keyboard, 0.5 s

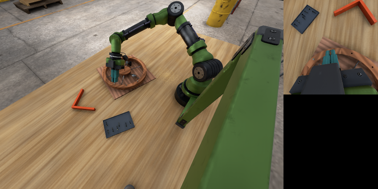R -164 465 414, -14 82 -55, -94 6 33, 6. Camera 534, 0 83 55, 100 0 0

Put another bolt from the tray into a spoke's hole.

> d1 f10 s1 k1 l2 x1
